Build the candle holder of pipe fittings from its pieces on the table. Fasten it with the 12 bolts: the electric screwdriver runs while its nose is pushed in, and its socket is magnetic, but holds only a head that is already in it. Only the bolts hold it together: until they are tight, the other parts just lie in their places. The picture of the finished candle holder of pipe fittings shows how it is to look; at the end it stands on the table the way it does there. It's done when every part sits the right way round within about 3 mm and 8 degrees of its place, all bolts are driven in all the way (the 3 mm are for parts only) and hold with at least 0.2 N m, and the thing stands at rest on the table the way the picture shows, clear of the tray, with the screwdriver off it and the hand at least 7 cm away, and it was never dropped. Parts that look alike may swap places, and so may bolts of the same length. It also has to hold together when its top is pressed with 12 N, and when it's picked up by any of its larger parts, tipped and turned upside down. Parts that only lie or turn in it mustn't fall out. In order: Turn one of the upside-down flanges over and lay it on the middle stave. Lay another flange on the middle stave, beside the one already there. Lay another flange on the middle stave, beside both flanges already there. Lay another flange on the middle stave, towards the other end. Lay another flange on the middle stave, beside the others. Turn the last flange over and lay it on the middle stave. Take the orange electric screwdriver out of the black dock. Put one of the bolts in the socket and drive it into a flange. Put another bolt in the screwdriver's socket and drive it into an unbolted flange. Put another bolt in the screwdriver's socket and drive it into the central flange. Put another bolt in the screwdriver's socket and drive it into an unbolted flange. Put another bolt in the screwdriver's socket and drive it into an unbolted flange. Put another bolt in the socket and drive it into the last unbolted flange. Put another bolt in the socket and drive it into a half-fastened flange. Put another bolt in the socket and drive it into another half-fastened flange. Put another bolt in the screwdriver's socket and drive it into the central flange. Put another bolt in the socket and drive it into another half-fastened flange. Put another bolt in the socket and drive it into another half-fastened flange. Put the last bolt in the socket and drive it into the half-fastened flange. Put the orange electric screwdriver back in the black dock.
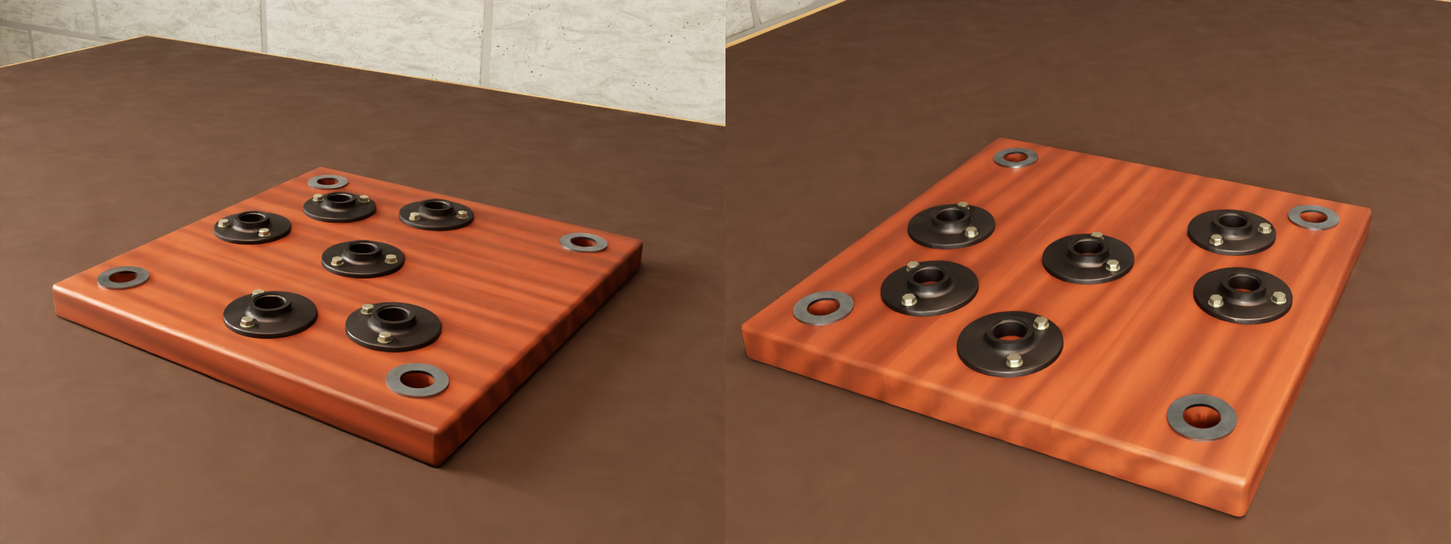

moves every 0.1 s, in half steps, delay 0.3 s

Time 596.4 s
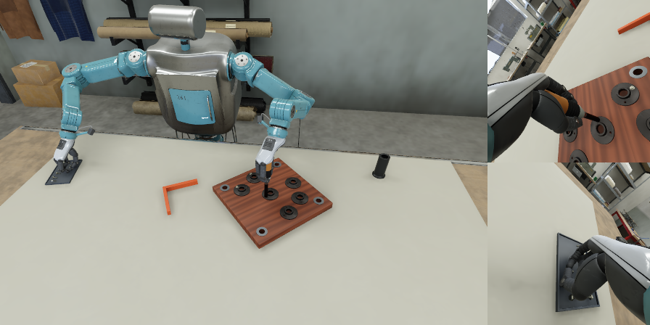C539 R315701485501600499458499409000t518540605i520554607m507545563e304637577 L514668431507600495551501586021t515478625i524440626m506443626e552647513

R501478498
R501484498
hold
R500498500m500500501
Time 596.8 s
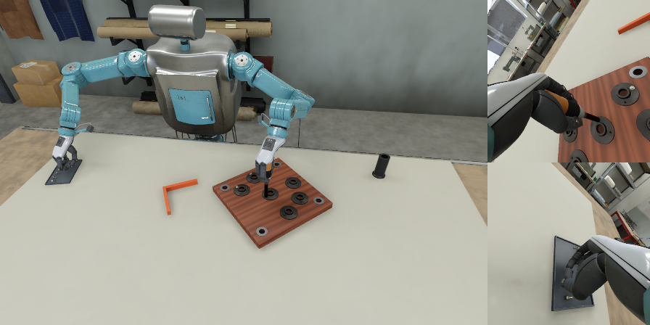C539 R315697486500600499458499409000t518540605i519554607m507545563e304636577 L514668431507600495551501586021t515478625i524440626m506443626e552647513

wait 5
Lt501486497
hold
hold
hold
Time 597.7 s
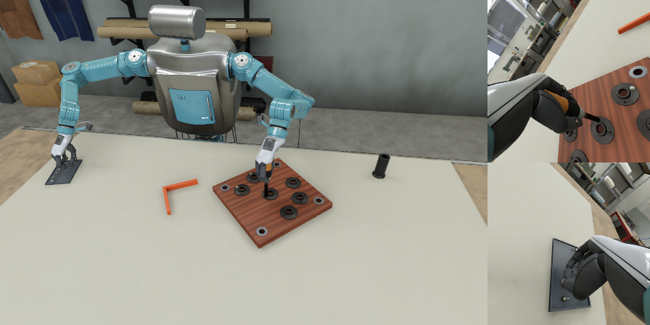C539 R315696485500600499458499409000t518540605i519554607m507545564e303636578 L514668431507600495551501586021t515478625i524440626m506443626e552647513

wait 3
R503496499 L500502500i499510497
R505490497501494503500 L500500500
R514480496502482507500 L500494500
R525468493502470513500 L499486502
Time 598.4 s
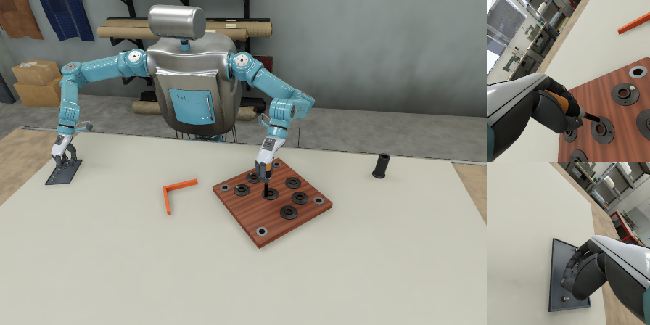C539 R315696485500600499458499409000t518540605i519554607m507545564e303636578 L514668431507600495551501586021t515478625i524440626m506443626e552647513

R538456491503458518500 L499474502
R549452490502448520500 L499460502
R556456488502442521500 L498456499
R561464486499438523500 L491456501502502501500
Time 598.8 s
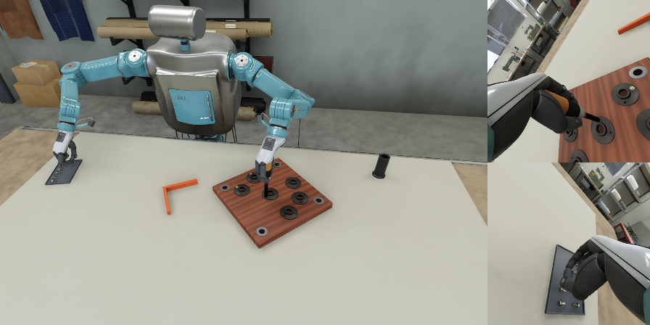C539 R318691484493600500473498404000t518540605i519554607m507545564e303635577 L514667431507600496551500586021t515478625i525441626m506443626e552647513

R567472485497438524500 L475454505t502486497
R570478484493438523500 L455454511501504503500
R572482485489438522500e503500476 L432458517501506504500
R571482487488440519500 L416462520501506504500
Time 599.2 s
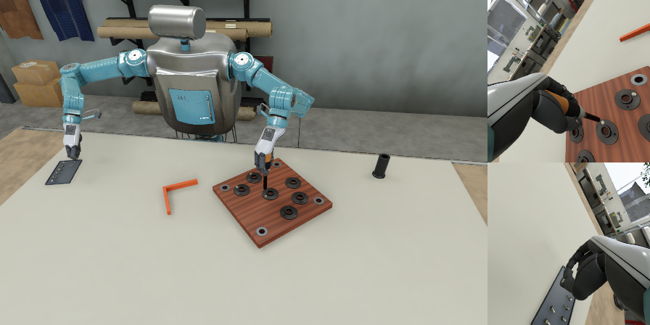C539 R330682481478597494517497402000t518540606i519554607m507545564e304635573 L513658431506600496551500586021t514478625i525441626m506443626e550644510

R571484489485440516500 L407464521501506504500
R569486488481438515500 L405464523501508504500i497510496
R568486490479438512500 L403466522503508505500
R568484490478438510500 L403466522503508505500e452484466
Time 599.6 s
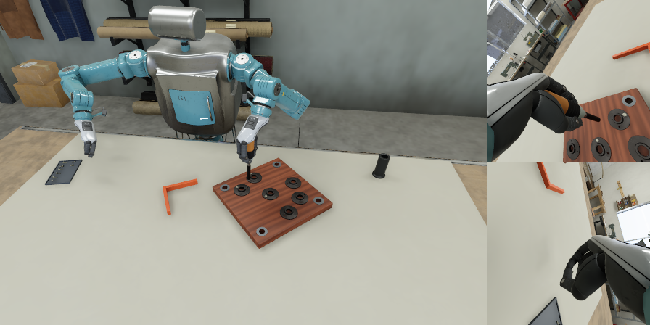C539 R345677477469591474559497419000t518540606i519554607m507545564e305636568 L498650435504600496554501584021t515478625i525441626m506443626e545642504

R565484487477438512500 L403466522503508505500
R565484487477440512500 L402464524502508507500
R565486487478440510500 L403468522502508507500
R565486485477438507500 L403466522503508505500
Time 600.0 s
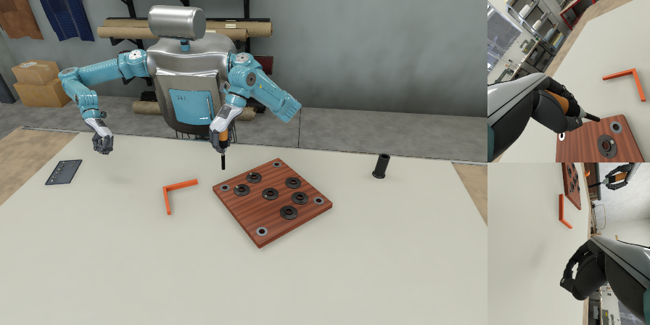C539 R360673473479582447589494455000t518540606i519554607m507545564e305636565 L477642440500600498559502581021t515478625i524441626m506443626e535640497

R565484485476438503500 L403464522503508505500
R564484484475438499500 L401466522503506505500
R562484482475438494500 L401466522502506507500
R560486481476438490500 L401464523500508506500
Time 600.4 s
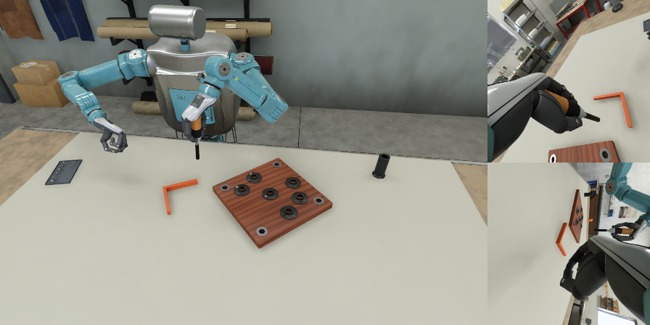C539 R375670469502571430600497499000t518540606i519554607m507545564e308638559 L456635446496600500564503577021t515478625i524441626m506443626e522636490

R560484481476438490500 L403464522501508504500
R563484480476438488500 L406468521503508505500
R563482480479438487500 L416476520503506505500t502486497e446466498
R559482479481444486500 L432488517501506504500e471464499
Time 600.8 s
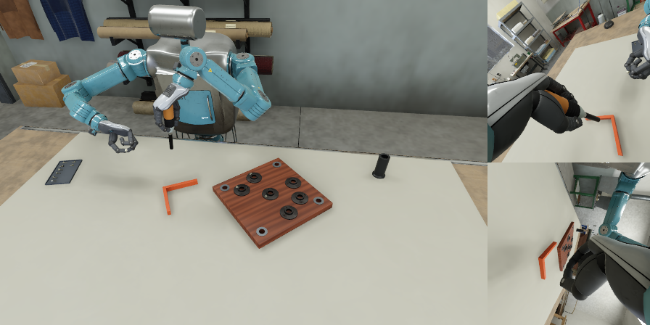C539 R390666465538557427590497544000t518540606i519554607m507545564e313645549 L434628451493600501568504574021t515478625i524441626m506443626e506631486

R548482481485454487500 L454504513e492476500
R536488486490464491500i501496498 L470520509e502494501
R522492490493480496500 L484526505
R512496495496492499500 L494526505
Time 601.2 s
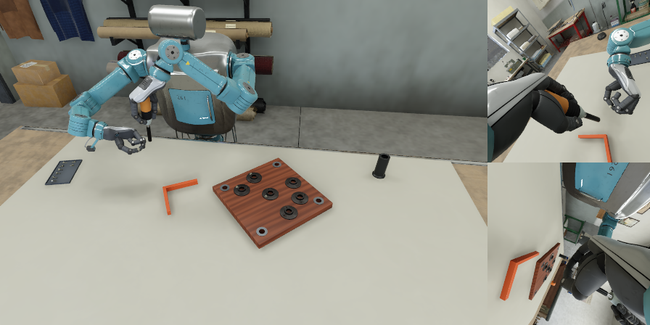C539 R404662461571542444563498578000t518540606i519554607m507545564e327651533 L417624455490599503571504570021t515478625i524441626m506443626e494623485

R503498499500498500500 L499518502
L500508500
R500500500
hold
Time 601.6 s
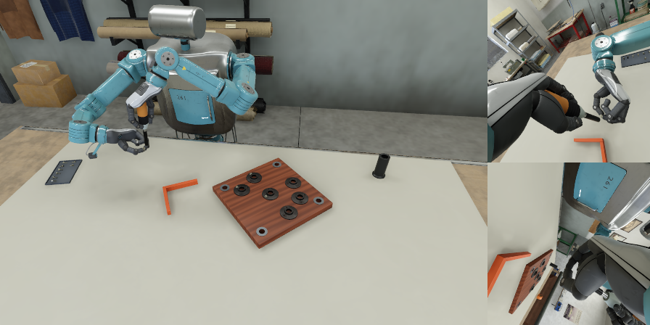C539 R408660459580537453551500586000t518540606i519554607m507545564e336651525 L414630456490599503571505570021t515478625i524441626m506443626e494624485

hold
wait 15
Rt501502500
hold
hold
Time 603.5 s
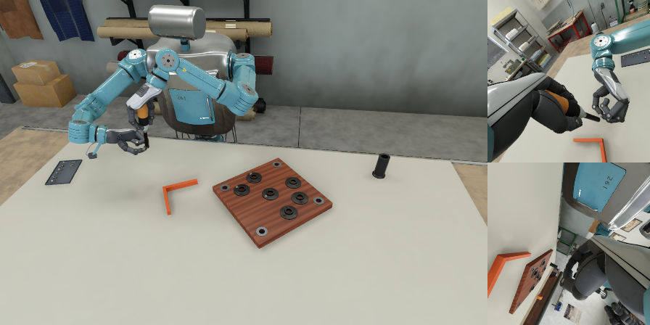C539 R408660459580537453551500586000t518540606i519554607m507545564e336651525 L414630456490599503571505570021t515478625i524441626m506443626e495625485

hold
Rt500503499
Rt500503498
hold
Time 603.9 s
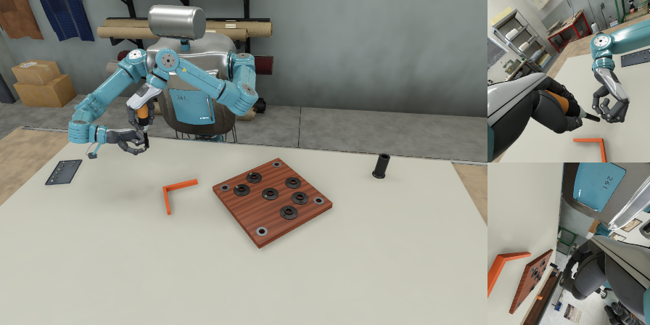C539 R408660459580537453551500586000t518540607i519553607m507545564e336651525 L414630456490599503571505570021t515478625i524441626m506443626e495625485

hold
hold
hold
hold
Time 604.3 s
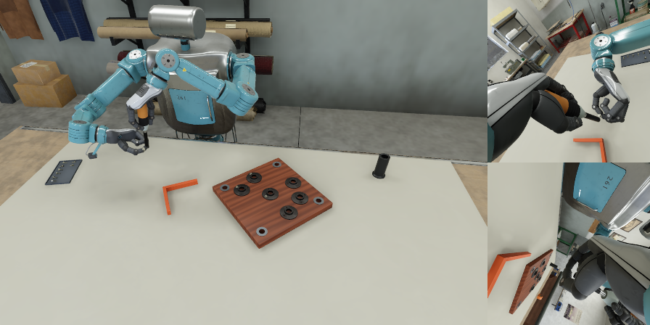C539 R408660459580537453551500586000t518540607i519553607m507545564e336651525 L414630456490599503571505570021t515478625i524441626m506443626e495625485

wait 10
Lm500504498
hold
hold
Lm500503499
hold
hold
hold
hold
Rt500504498
hold
hold
Ri500497499
hold
hold
hold
Lt503486497
hold
hold
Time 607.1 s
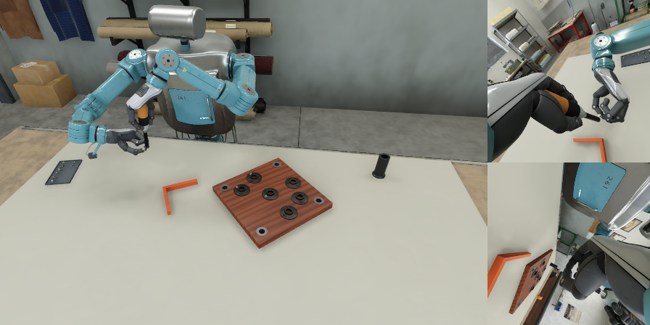C539 R408660459580537453551500586000t518540607i519554608m507545564e336651525 L414630456490599503571505570021t515478625i524441626m506443626e495625485

Lt502486497
hold
hold
hold
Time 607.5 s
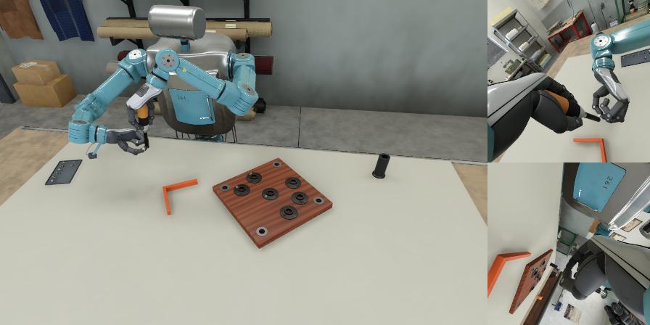C539 R408660459580537453551500586000t518540607i519554608m507545564e336651525 L414630456490599503571505570021t515478625i524441626m506443626e495625485

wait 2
L497500501500502500500
L494500500500504500500t501486497
L490502499499508502500
L484504499497514501500i498509497
L485504500497512501500
L491502501500506500500
L496500501
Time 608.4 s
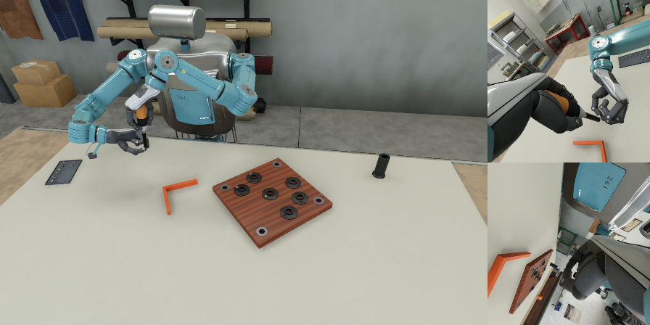C539 R408660459580537453551500586000t518540607i519554608m507545564e336651525 L413631456489599503574506567021t515478625i524441626m506443626e494625485

L498500499500502500500
hold
L502498501m500504498
hold
